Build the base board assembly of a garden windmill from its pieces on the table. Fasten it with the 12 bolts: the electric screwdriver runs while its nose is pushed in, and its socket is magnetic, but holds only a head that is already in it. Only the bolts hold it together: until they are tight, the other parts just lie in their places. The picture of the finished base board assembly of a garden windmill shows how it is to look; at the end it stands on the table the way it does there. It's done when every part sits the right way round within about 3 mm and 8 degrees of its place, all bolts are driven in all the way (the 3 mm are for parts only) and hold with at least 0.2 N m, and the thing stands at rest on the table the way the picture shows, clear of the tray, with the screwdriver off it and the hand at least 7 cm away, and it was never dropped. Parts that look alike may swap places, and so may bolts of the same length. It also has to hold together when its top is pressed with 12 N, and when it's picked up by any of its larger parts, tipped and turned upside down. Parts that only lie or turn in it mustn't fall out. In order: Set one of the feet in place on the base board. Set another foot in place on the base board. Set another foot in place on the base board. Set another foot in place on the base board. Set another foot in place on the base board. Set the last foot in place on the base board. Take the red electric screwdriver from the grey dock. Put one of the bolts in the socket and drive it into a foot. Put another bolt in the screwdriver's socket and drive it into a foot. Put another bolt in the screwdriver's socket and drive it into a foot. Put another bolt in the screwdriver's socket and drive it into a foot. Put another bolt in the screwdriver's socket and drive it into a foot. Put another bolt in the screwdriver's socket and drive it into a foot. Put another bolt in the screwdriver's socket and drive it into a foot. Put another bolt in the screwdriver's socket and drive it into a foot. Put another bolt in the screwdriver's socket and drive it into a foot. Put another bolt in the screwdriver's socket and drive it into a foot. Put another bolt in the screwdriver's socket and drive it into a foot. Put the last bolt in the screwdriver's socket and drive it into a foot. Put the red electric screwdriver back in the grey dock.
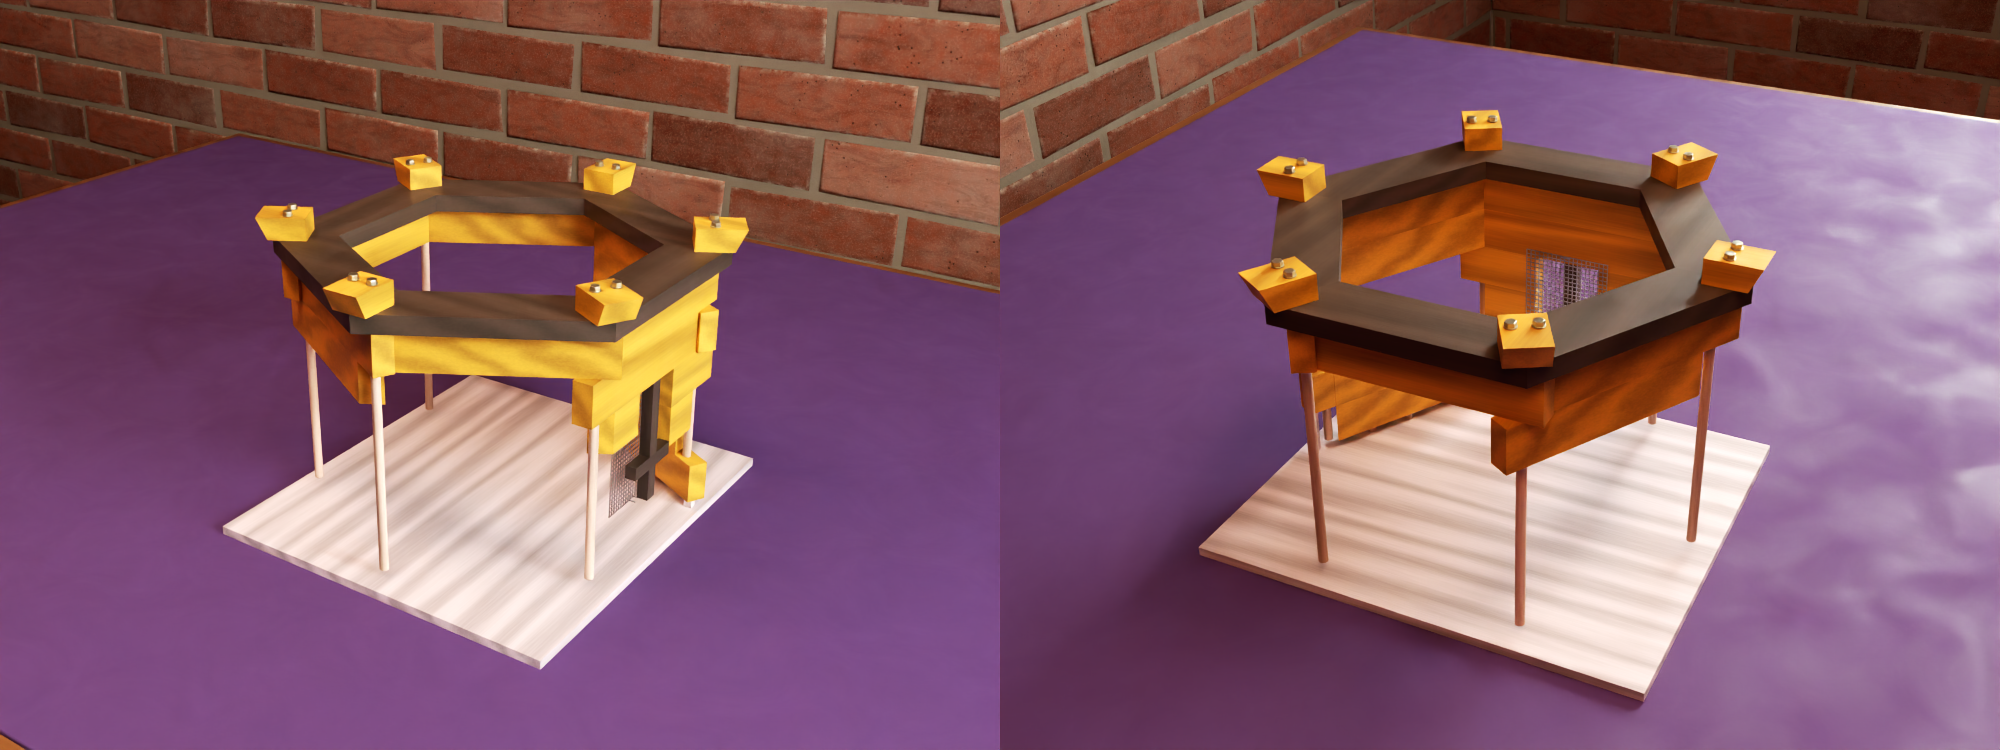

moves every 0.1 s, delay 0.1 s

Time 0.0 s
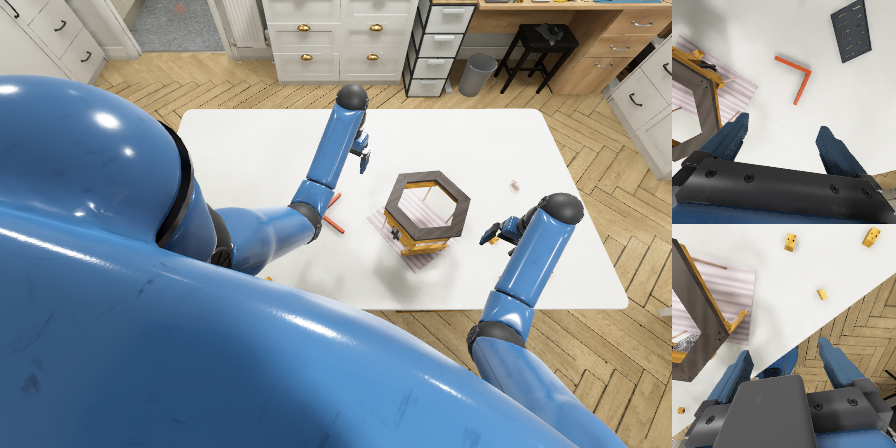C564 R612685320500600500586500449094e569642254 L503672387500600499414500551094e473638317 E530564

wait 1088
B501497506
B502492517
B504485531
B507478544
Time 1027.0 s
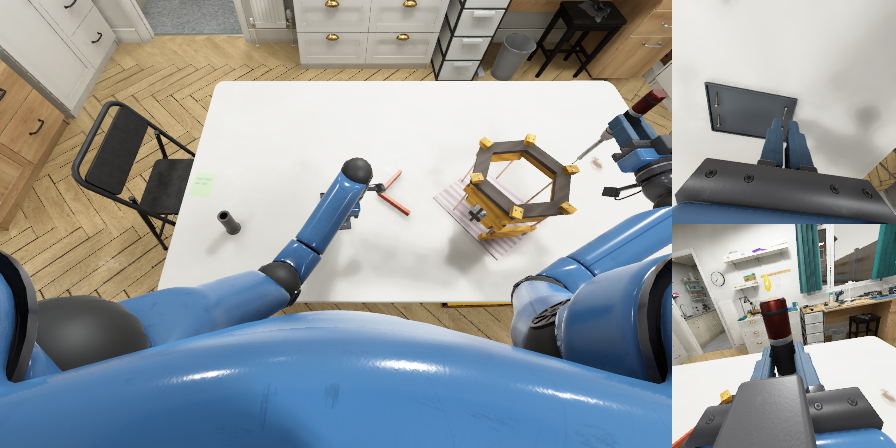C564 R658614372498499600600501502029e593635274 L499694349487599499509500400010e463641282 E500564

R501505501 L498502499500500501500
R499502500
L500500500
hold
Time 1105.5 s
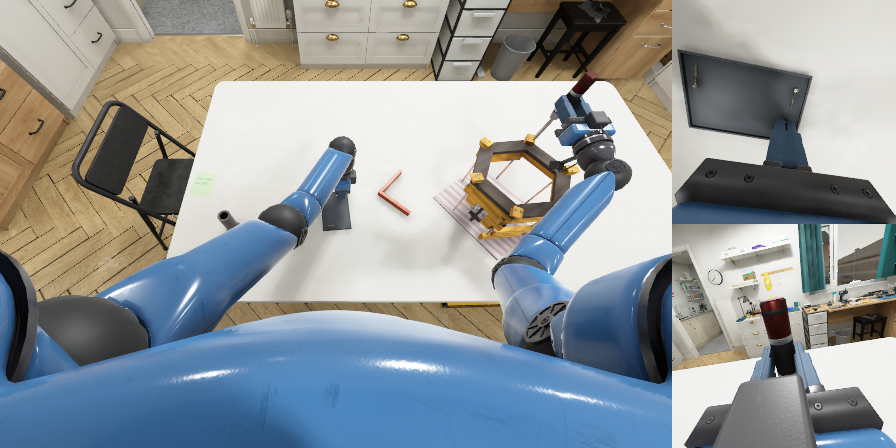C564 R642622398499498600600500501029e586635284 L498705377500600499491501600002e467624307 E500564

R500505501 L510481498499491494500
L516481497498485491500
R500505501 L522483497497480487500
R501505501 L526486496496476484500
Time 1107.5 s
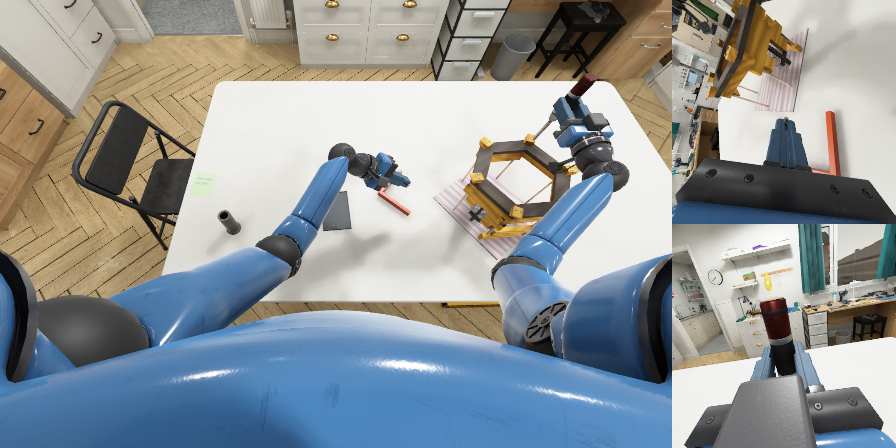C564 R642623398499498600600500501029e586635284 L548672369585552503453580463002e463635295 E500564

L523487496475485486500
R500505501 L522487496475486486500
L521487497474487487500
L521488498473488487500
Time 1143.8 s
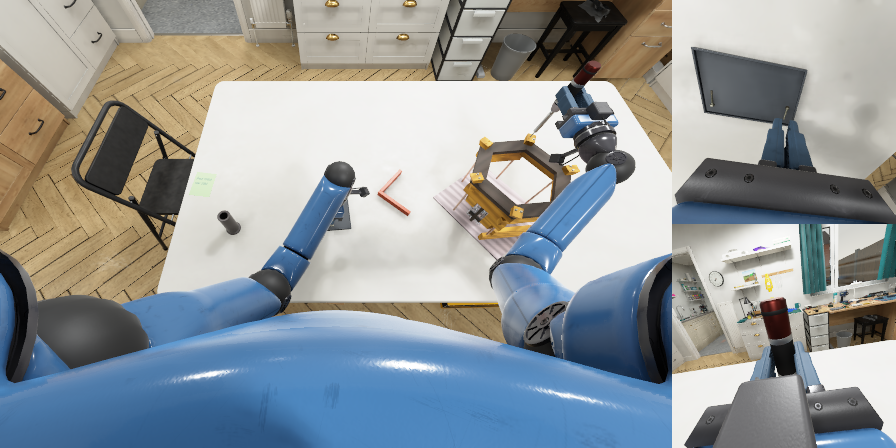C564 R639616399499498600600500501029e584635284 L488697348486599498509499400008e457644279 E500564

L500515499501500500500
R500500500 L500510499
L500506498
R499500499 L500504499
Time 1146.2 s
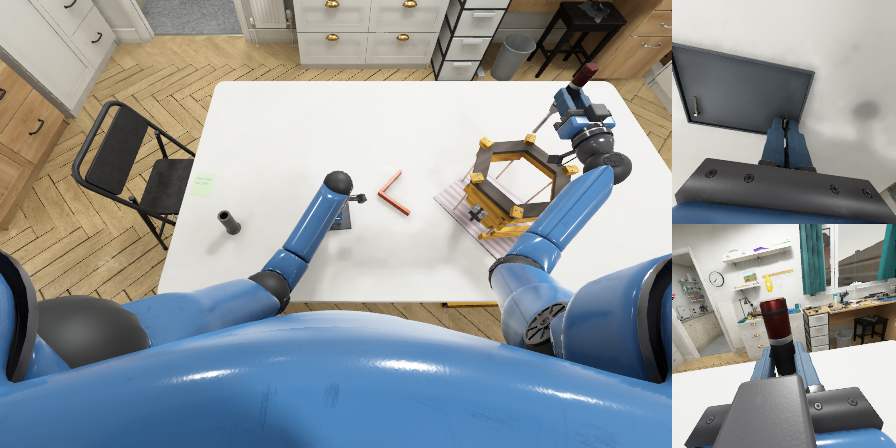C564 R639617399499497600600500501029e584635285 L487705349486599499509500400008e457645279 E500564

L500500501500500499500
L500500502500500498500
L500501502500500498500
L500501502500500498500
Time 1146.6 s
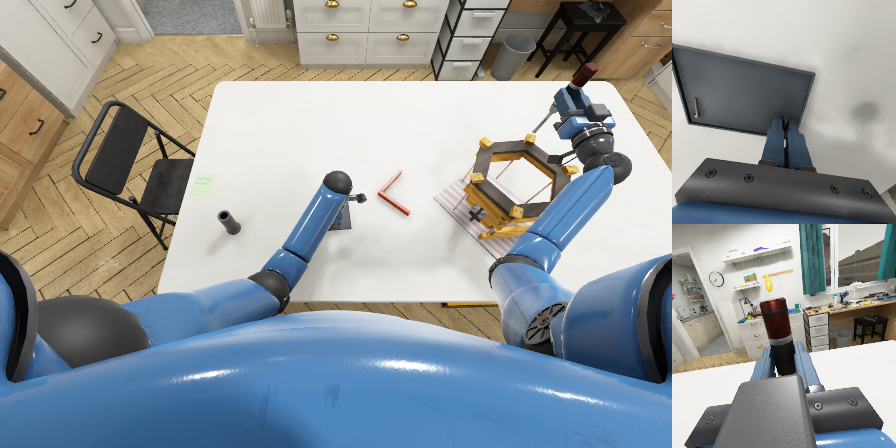C564 R639617399499497600600500501029e584635285 L487706349487599499509500400008e457645279 E500564

L500500502
hold
L500500500500499499500
L501500498500499498500
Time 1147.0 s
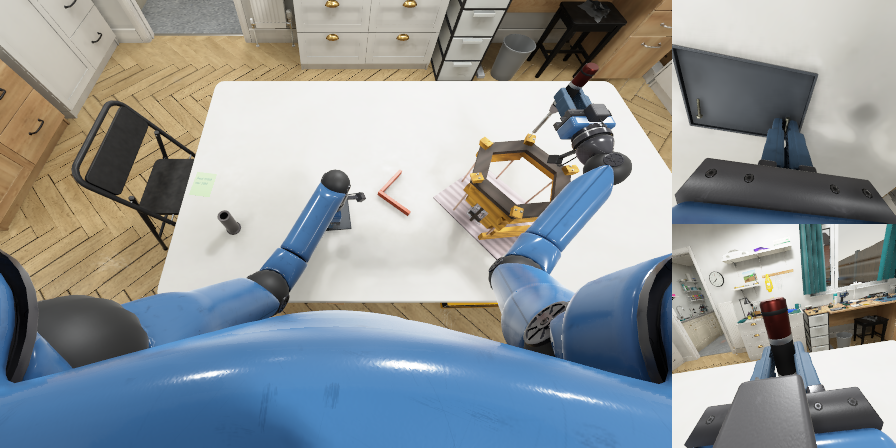C564 R639617399499497600600500501029e584635285 L487706350489599499509500400008e456645279 E500564

L501500498500500496500
L500500499501500494500
L500501500501500494500
L500501500500500496500
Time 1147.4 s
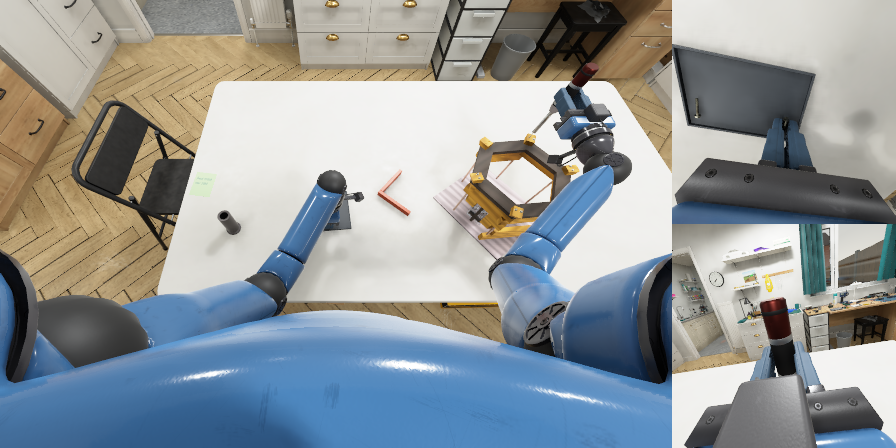C564 R639617399499497600600500501029e584635285 L487706349495600500509500400008e455646277 E500564

L500500500500500497500
L499501500
hold
L499501500
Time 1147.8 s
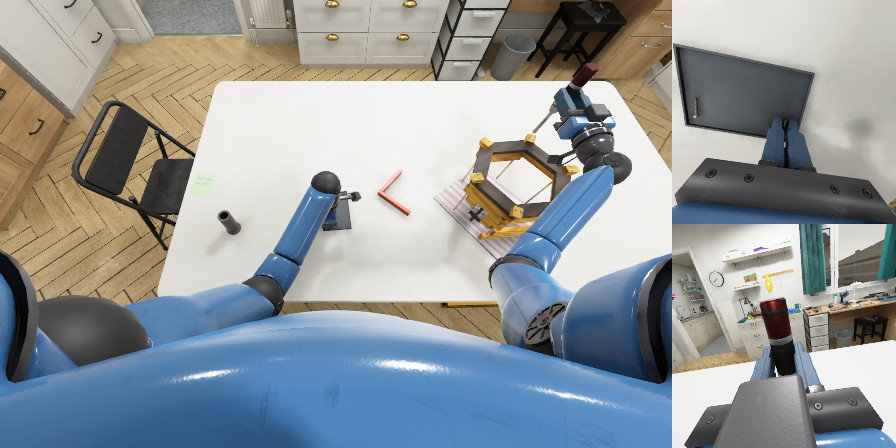C564 R639617399499497600600500501029e584635285 L487706349500600500509500400008e453646276 E500564

hold
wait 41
R500501500 L500501500500500500503
R500500500 L500500500500500500503
R500498500 L500500500500500500503
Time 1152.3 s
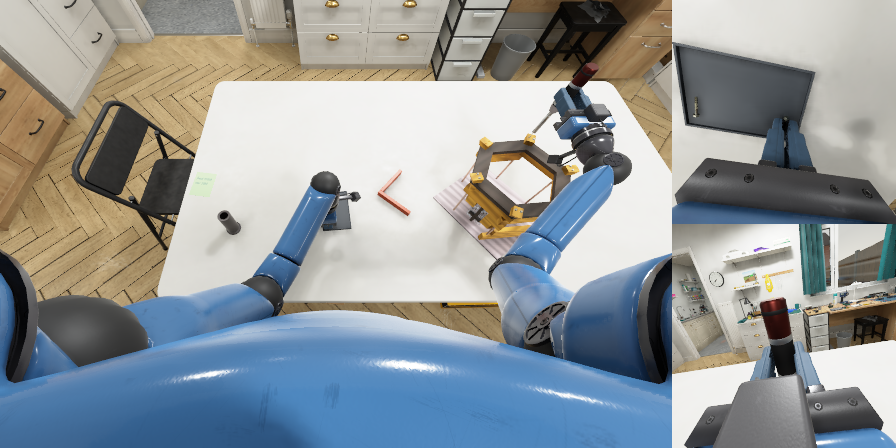C564 R639617399499497600600500501029e584635285 L487706349500600500509500400008e453646276 E500564

R500497500 L500500500500500500503
hold
L500500501500500500496
hold
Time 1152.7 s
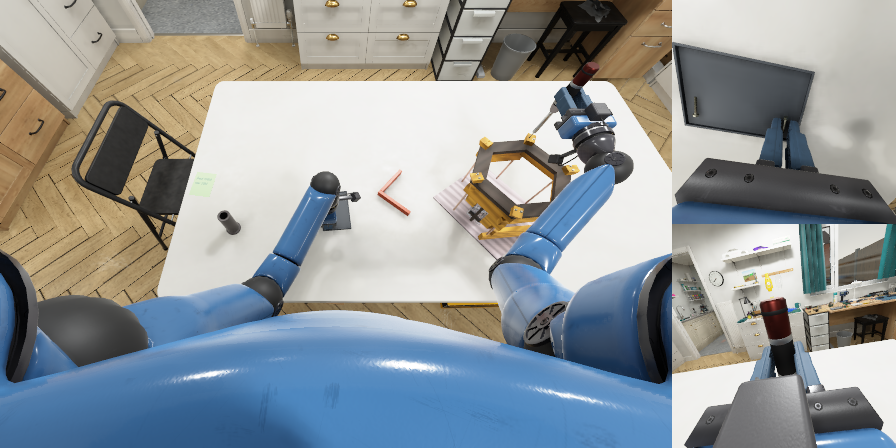C564 R638617399499498600600501501029e584635285 L487706349500600500509500400011e453646276 E500564

R499499500
R500500499 L500500500500500500504
R500500499
R499500500
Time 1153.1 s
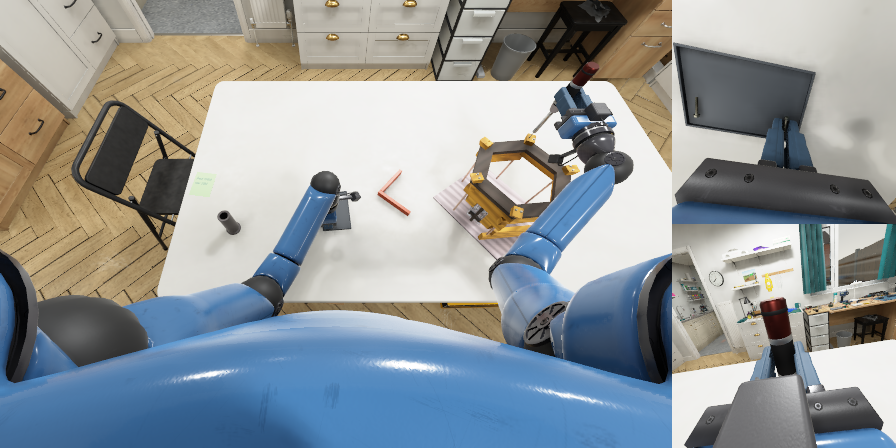C564 R638617399499498600600500501029e584635284 L487706349500600500509500400004e453646276 E500564

R499500500 L501500500
R499501500 L502500500
L502500500
hold
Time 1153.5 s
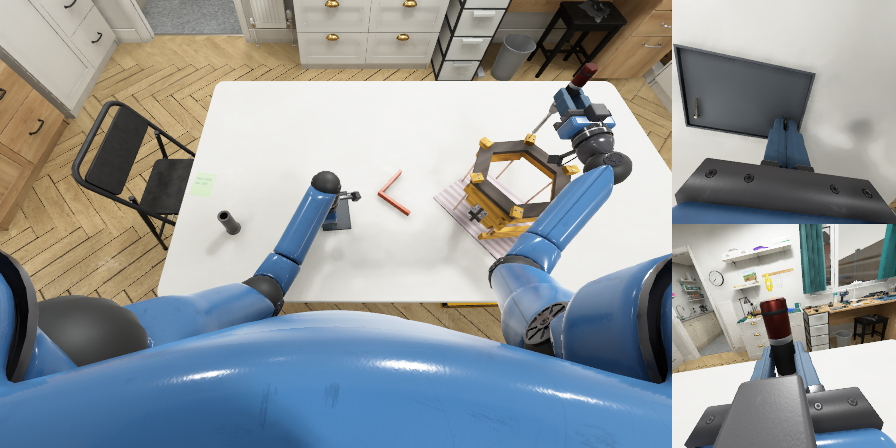C564 R638617399499498600600500501029e584635284 L487706349500600500509500400005e453646276 E500564

R500500499 L501500499
L501500499500500500495
hold
hold
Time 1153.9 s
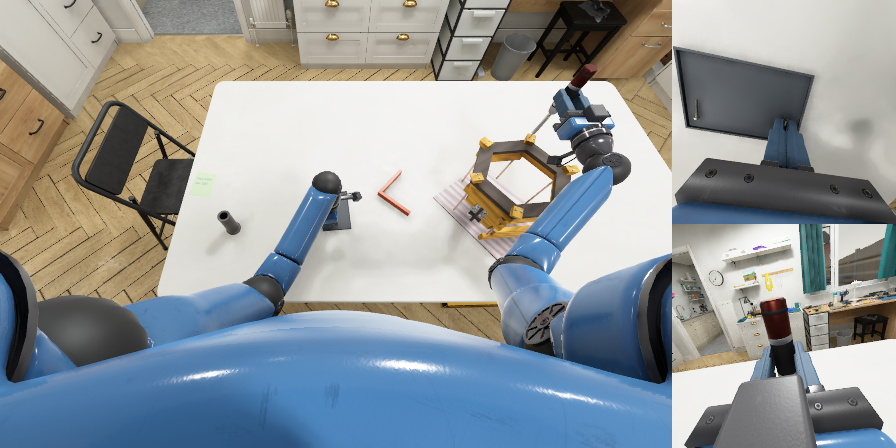C564 R638618399499498600600500501029e584636284 L488706349500600500509500400005e454646276 E500564

R499499500
hold
hold
hold
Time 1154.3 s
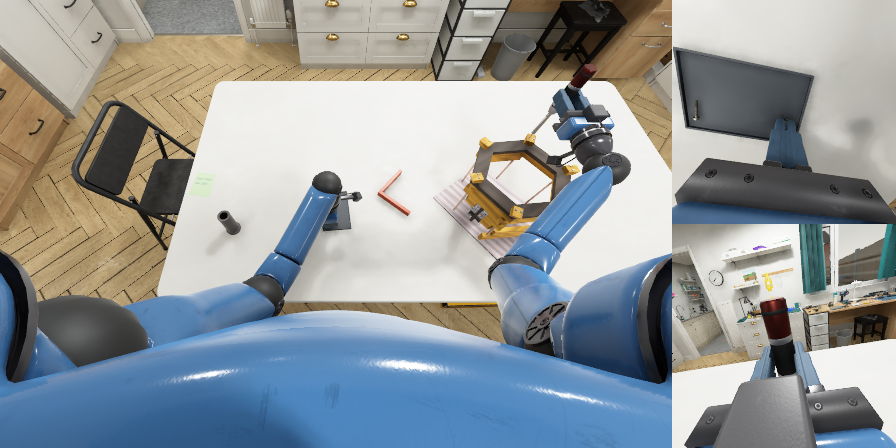C564 R638618399499498600600500501029e584636284 L488706349500600500509500400002e454646276 E500564

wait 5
L499499500
L499497500
L501492500
L503486500500500499500
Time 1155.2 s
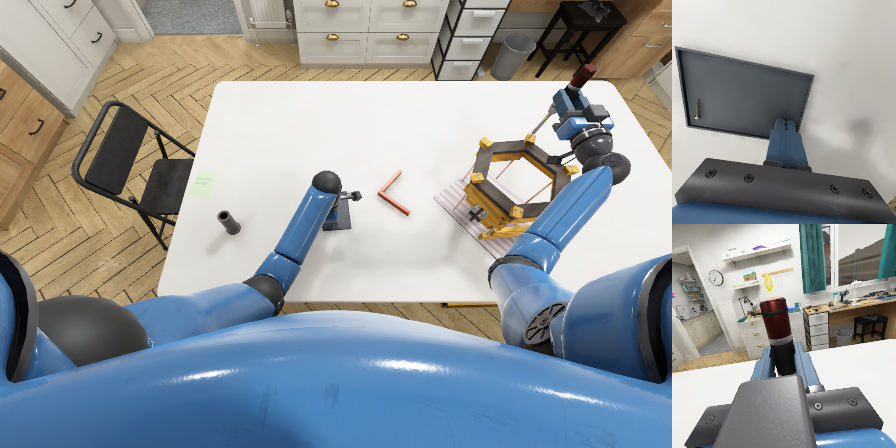C564 R638618399499498600600500501029e584636284 L488705349500600500509500400002e453646276 E500564

L510481502501500495500
L520479504502500490500
L530478506502499486500
L542478507502499480500
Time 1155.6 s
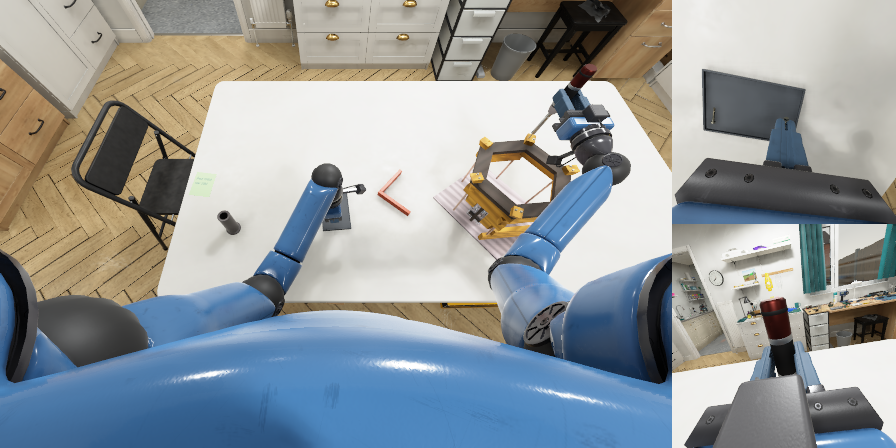C564 R638618399499498600600500501029e584636284 L492698350507600501509501400002e454646277 E500564

L549478508503499476500
L551477508504499475500
L551476509504499474500
L551475509503499474500
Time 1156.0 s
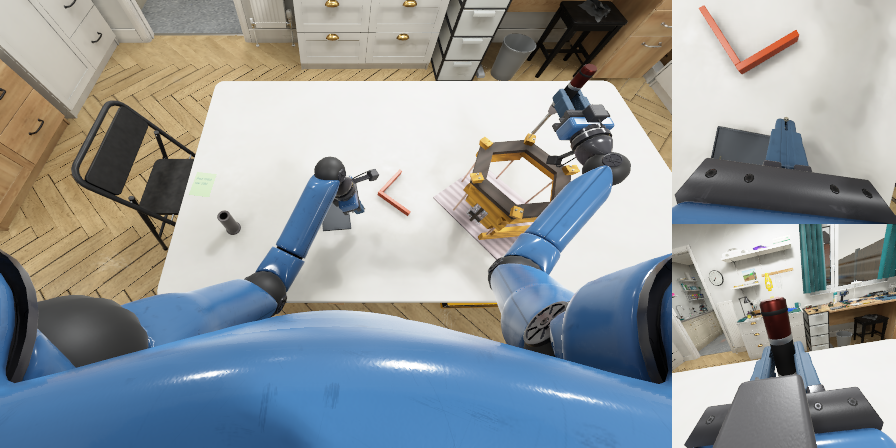C564 R638618399499498600600500501029e584636284 L515687354543590507512502401002e455645278 E500564

L551473509503498474500
L551472509504498474500
L550472509504499474500
L549472509504499474500
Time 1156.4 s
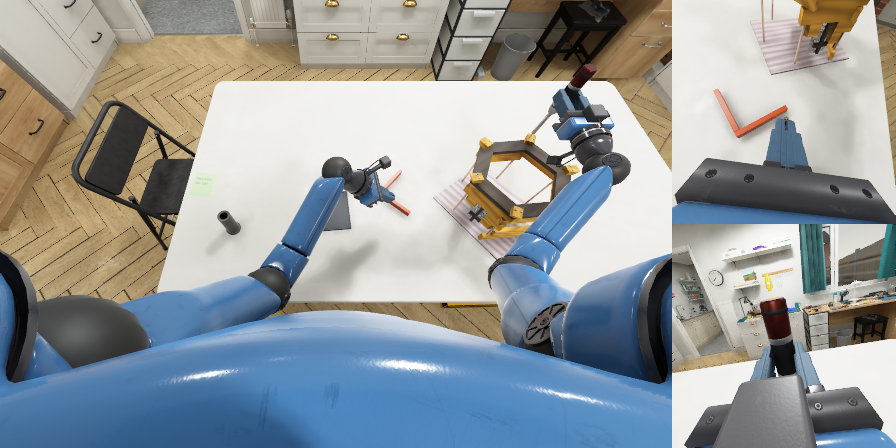C564 R638618399499498600600500501029e584636284 L538676358573567512514502401002e457644280 E500564

L548471509504498474500
L547472509504498474500
L545473509504499476500
L541475508503499478500
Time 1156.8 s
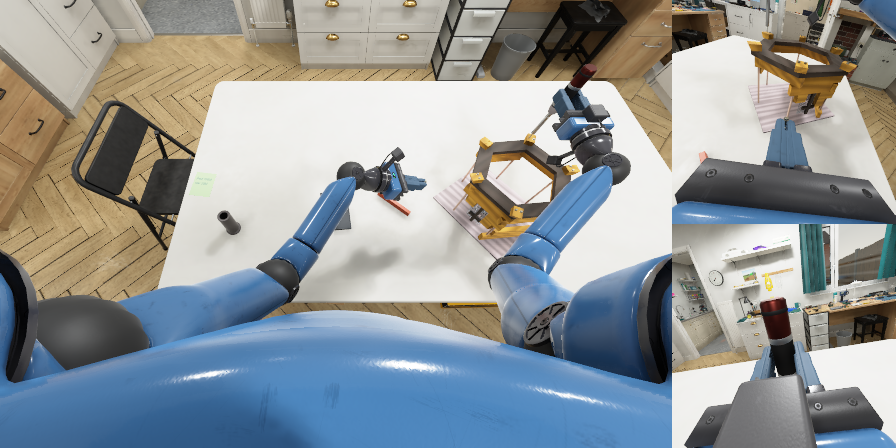C564 R638618399499498600600500501029e584636284 L559664362593534516516501401002e462641284 E500564

L533478506502498482500
L521482504502498488500
L512486502501499493500
L505490501
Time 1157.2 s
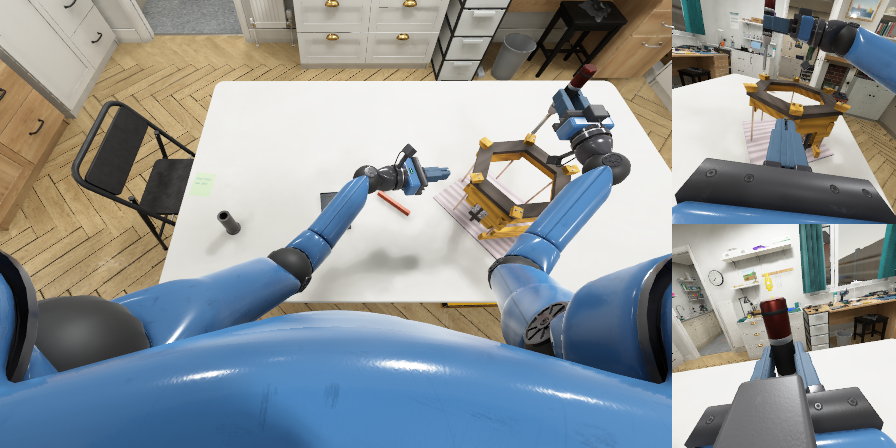C564 R638618399499498600600500501029e584636284 L571656364598512518518500402002e468636288 E500564

hold
L499498499
hold
hold
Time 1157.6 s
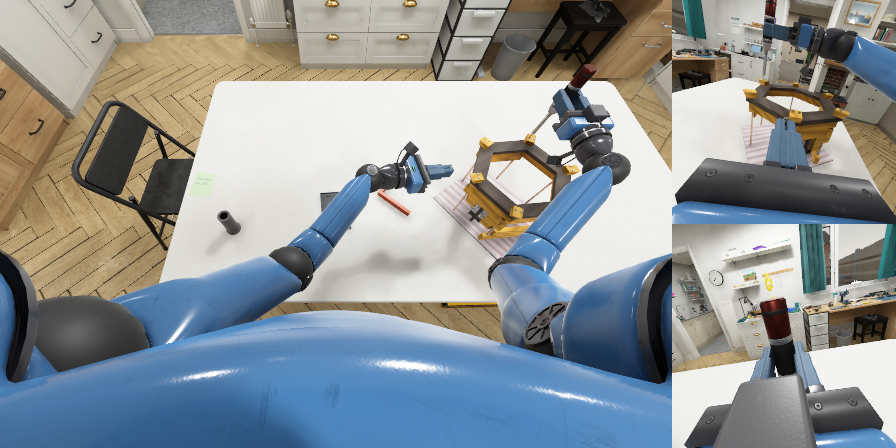C564 R638618399499498600600500501029e584636284 L573653365598510518518500402002e469636289 E500564

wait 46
R500500499
R500501499
R499503499
R499504499
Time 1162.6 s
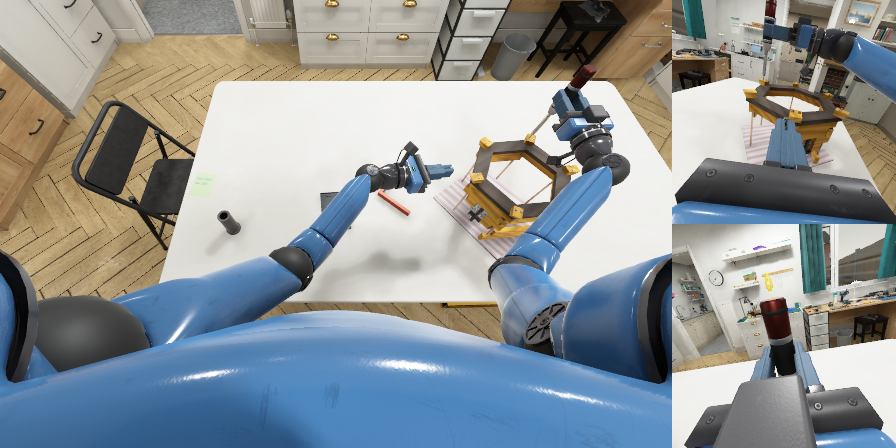C564 R638619399499498600600500501029e584636284 L573653365598510518518500402002e469636289 E500564

R499504500
R500503500
R500502500
R500502499
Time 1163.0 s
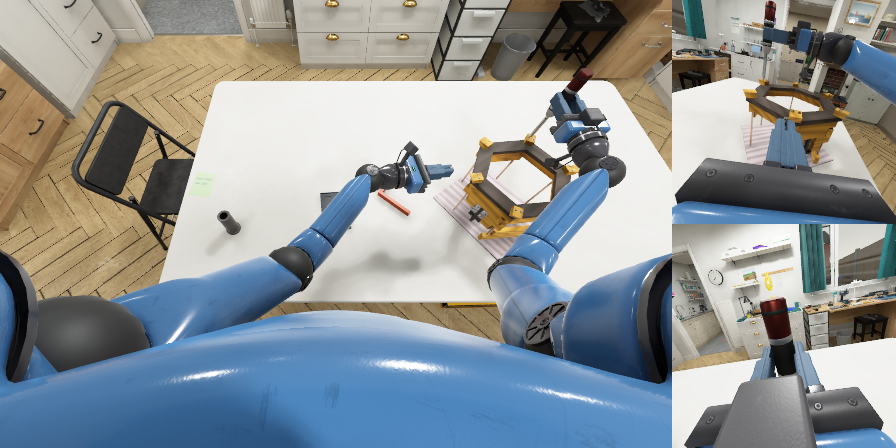C564 R638621399499498600600500501029e584636284 L573653365598510518518500402002e469636289 E500564

R500502499
R500504500
R500506501
R500506501
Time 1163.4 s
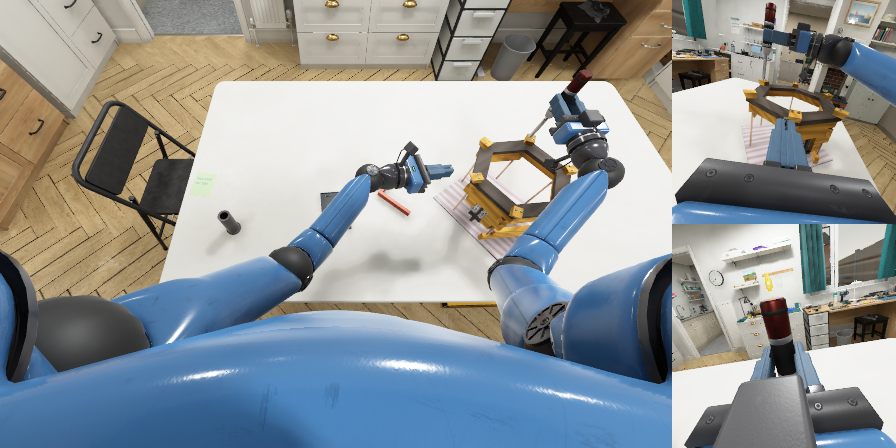C564 R639621399499497600600500501029e584636284 L573653365598510518518500402002e470636289 E500564

R500506501
hold
hold
hold
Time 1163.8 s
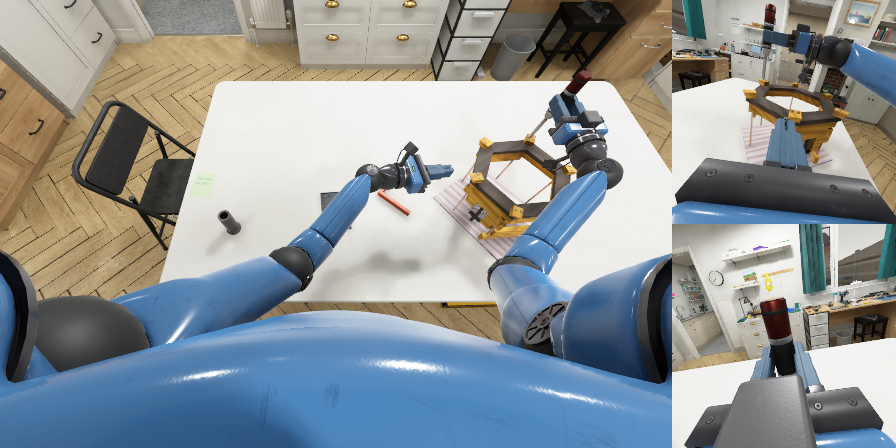C564 R639622399499497600600500501029e584636284 L573653365598510518518500402002e470636290 E500564

hold
R500506501
hold
hold
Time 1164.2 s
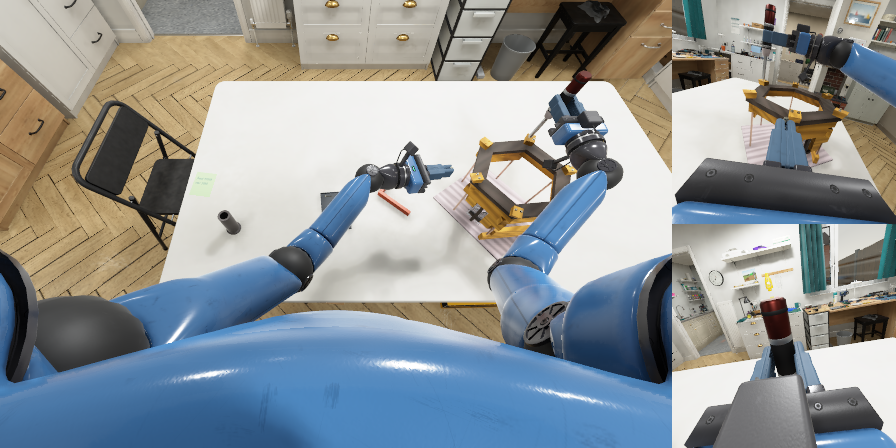C564 R639622399499497600600500501029e584636284 L573653365598510518518500402002e470636290 E500564

L501501501
hold
hold
R500506501
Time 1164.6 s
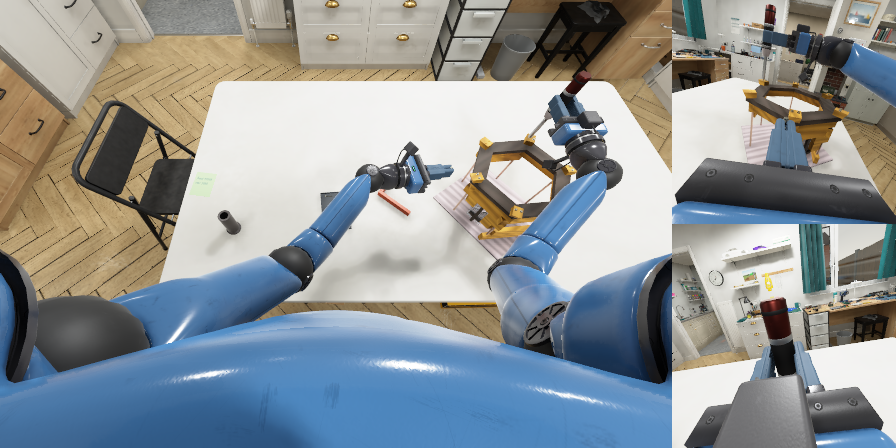C564 R639622399499497600600500501029e584636284 L573653365598510518518500402002e470636290 E500564

hold
hold
hold
hold
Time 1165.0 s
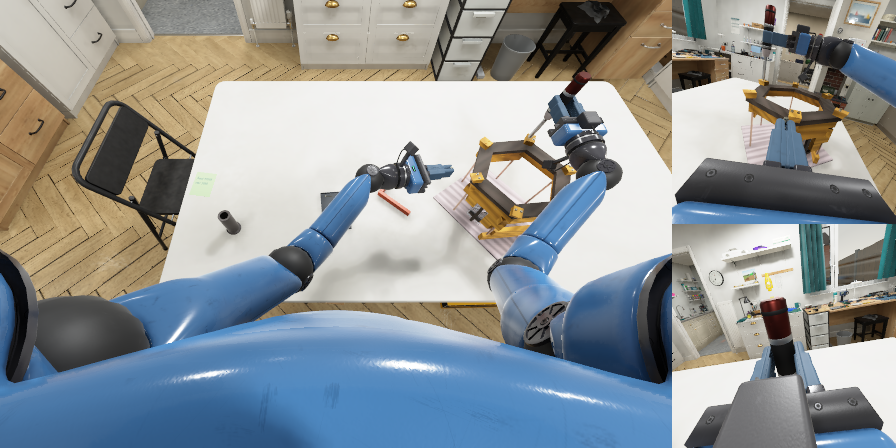C564 R639622399499497600600500501029e584636284 L573653365598510518518500402002e470636290 E500564

hold
hold
hold
R500505500
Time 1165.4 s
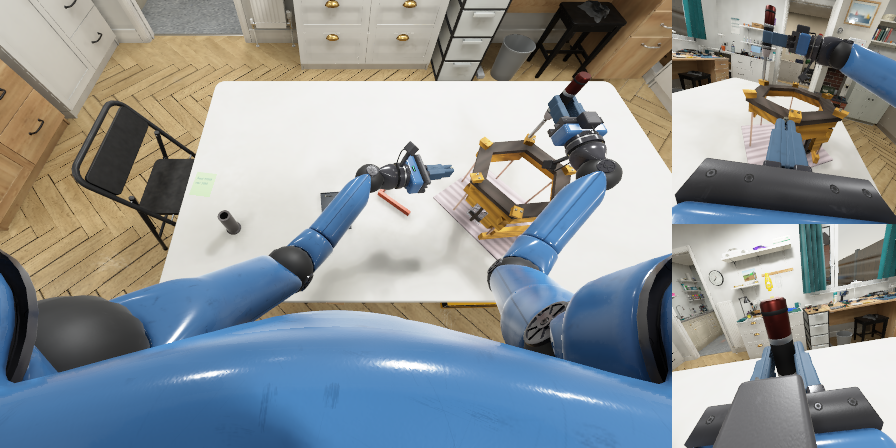C564 R639623399499497600600500501029e584636284 L573653365598510518518500402002e470636290 E500564

hold
R501506501
hold
hold
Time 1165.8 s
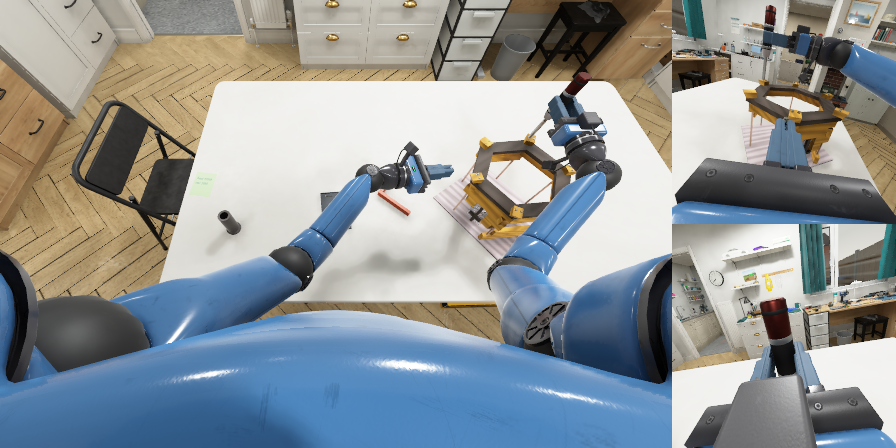C564 R639623399499497600600500501029e584636284 L573653365598510518518500402002e470636290 E500564

hold
R500505501499500500500
hold
R500506501
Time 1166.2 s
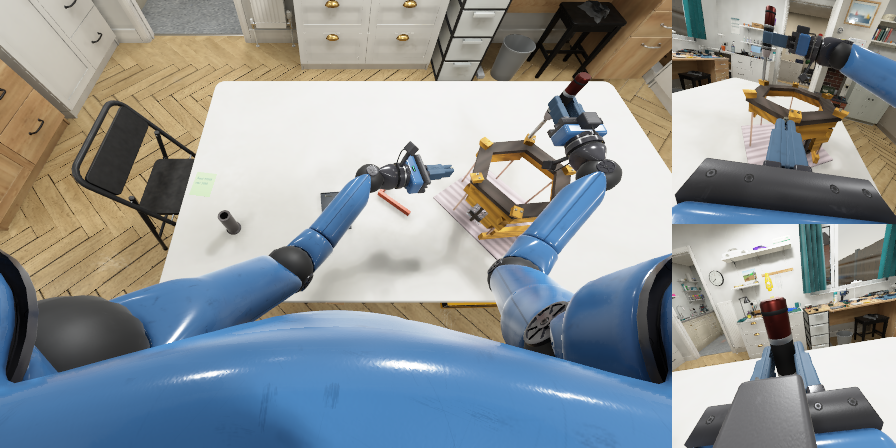C564 R639623399499497600600501501029e584636284 L573653365598510518518500402002e470636290 E500564

hold
hold
hold
hold
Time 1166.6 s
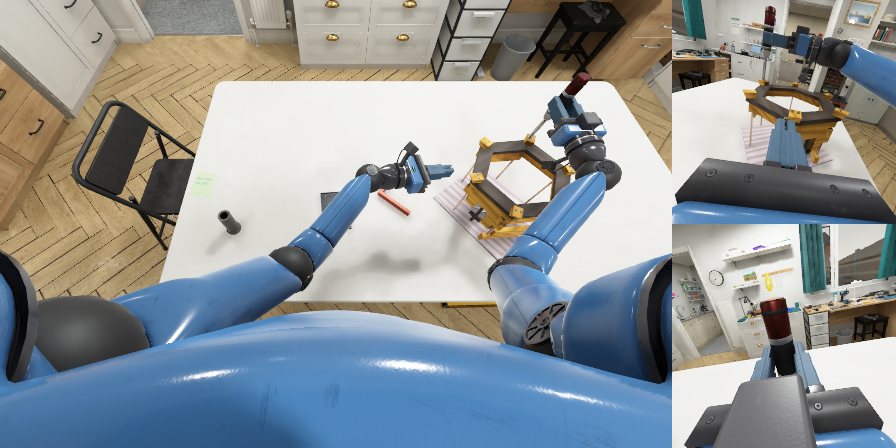C564 R639623399499497600600500501029e584636284 L573653365598510518518500402002e470636290 E500564

R500506501
hold
hold
R500506501
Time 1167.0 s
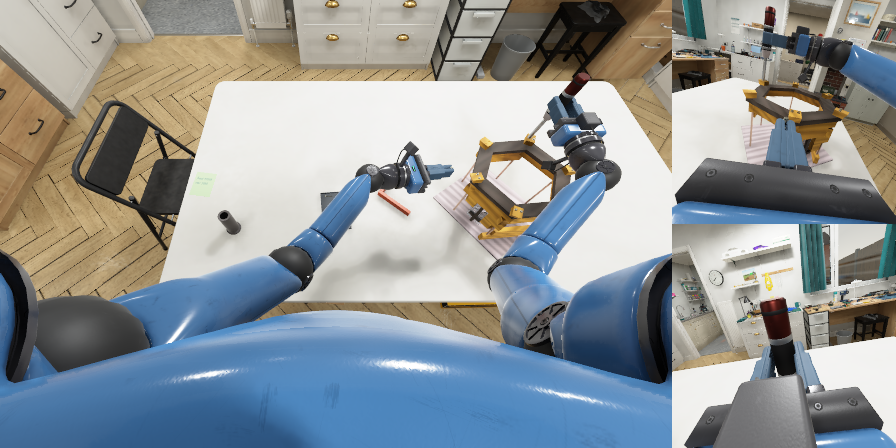C564 R639623399499497600600500501029e584636284 L573653365598510518518500402002e470636290 E500564

hold
hold
hold
hold
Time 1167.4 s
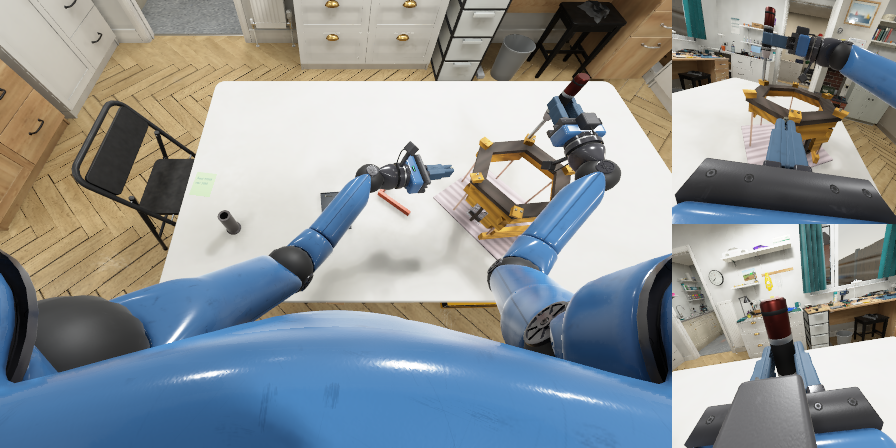C564 R639623399499498600600500501029e584636284 L573653365598510518518500402002e470636290 E500564

hold
R500506501
hold
hold
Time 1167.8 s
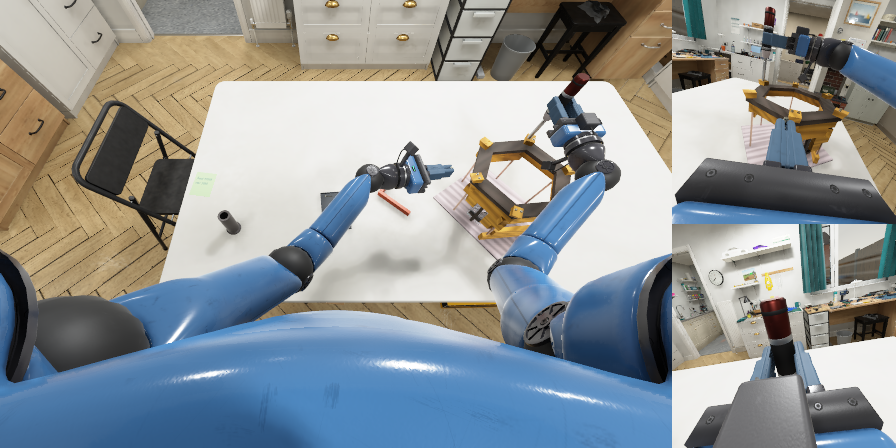C564 R639624399499498600600500501029e584636284 L573653365598510518518500402002e470636290 E500564

hold
hold
hold
hold
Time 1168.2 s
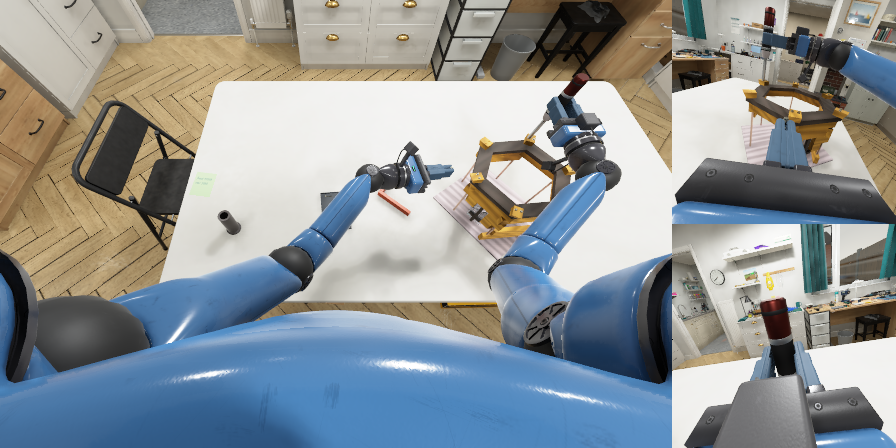C564 R639624399498497600600500502029e584636284 L573653365598510518518500402002e470636290 E500564

hold
hold
hold
hold
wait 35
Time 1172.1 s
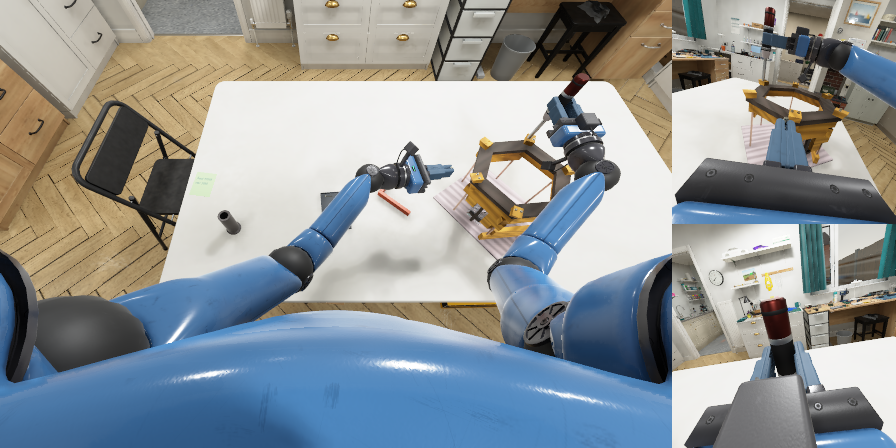C564 R639624399499497600600500501029e584636284 L573653365598510518518500402002e470636290 E500564

hold
hold
hold
hold
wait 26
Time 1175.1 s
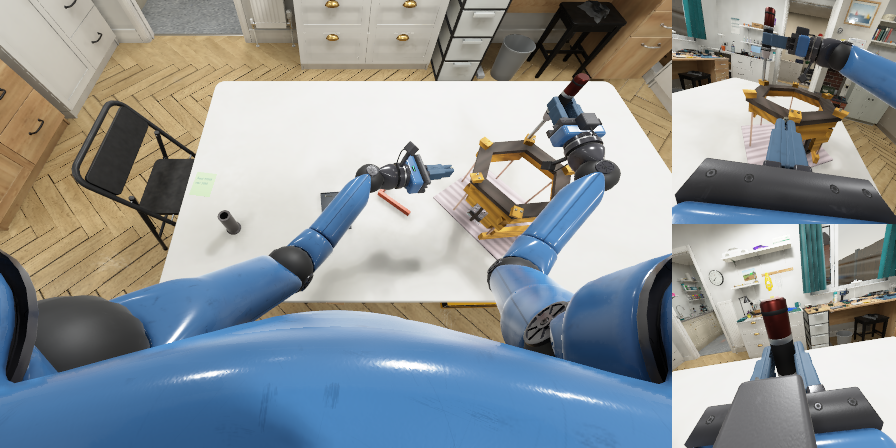C564 R639624399499497600600500501029e584636284 L573653365598510518518500402002e470636290 E500564

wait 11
R500504500499499500500
R499503500499497500500
R499502500499496500500
R499501500499496501500
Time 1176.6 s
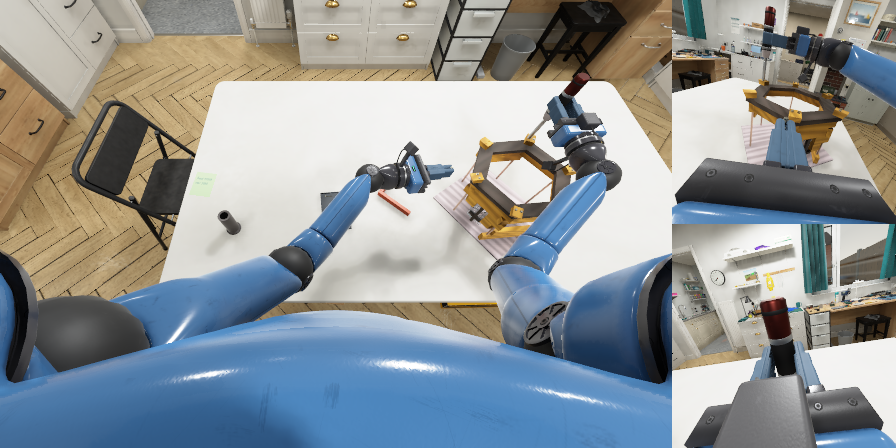C564 R639623399498497600600500502029e585636284 L573653365598510518518500402002e470636290 E500564

R499499500
R499496500499499500500
R499492500
R499487500
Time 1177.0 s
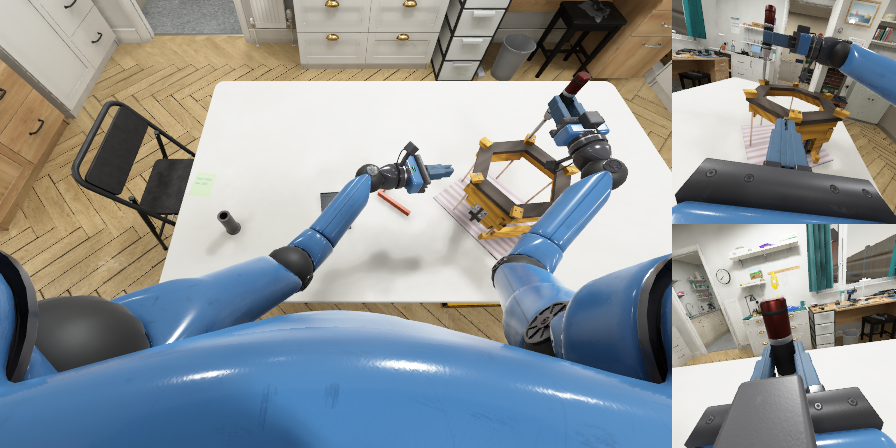C564 R638623399494498600600500506029e585635284 L573653365598510518518500402002e469636289 E500564

R499486499
R498491498
R494493497501498500500
R489493495501496500500
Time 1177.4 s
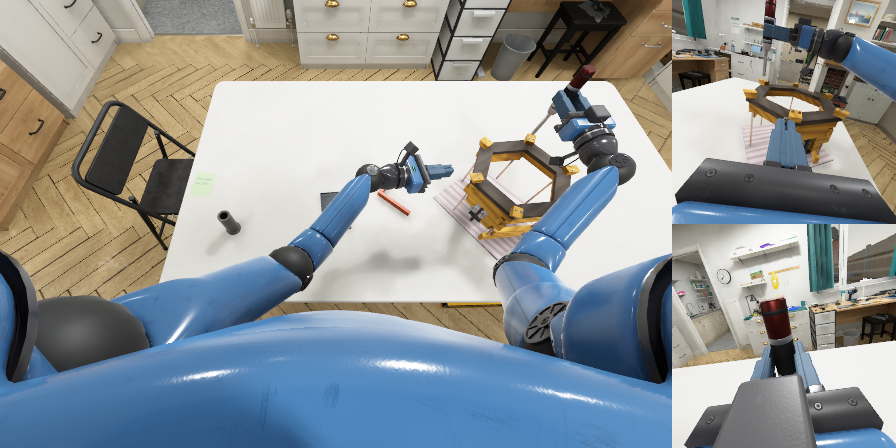C564 R638618399494498600600500506029e586634285 L573653365598510518518500402002e470636289 E500564

R479491491502494501500
R468491485503491501500
R459492481503487501500
R453494478503485501500
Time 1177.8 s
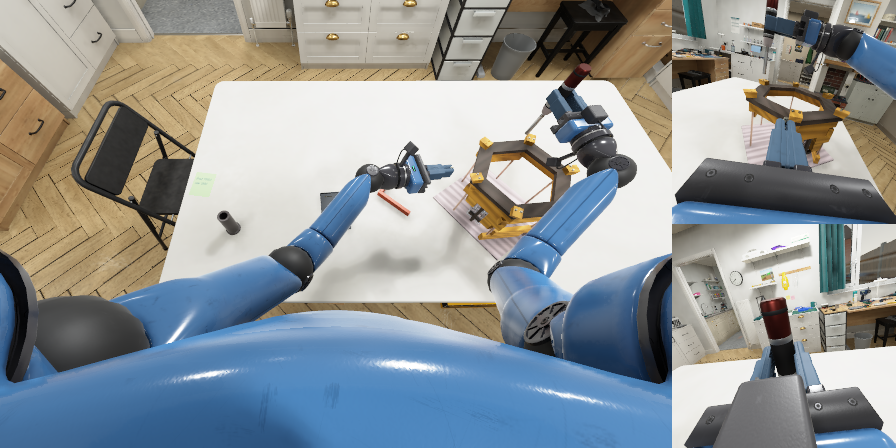C564 R629616395485496599599501516029e583637282 L573653365598510518518500402002e469636289 E500564

R451495476503484501500
R451495476502483500500
R452495476501482500500
R453495476500482500500
